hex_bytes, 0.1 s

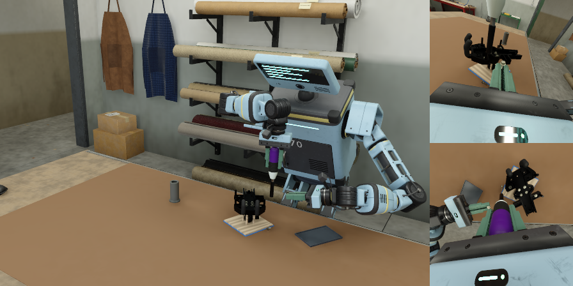R 223 554 1439, -1 100 -3, -95 0 30, 34. L 292 683 1446, -91 18 38, 39 0 92, 4. Base. Camera 822, 0 31 95, 100 -2 0

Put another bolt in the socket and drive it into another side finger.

7AD7447A8800800800FF6800800800800800800FF3800800800
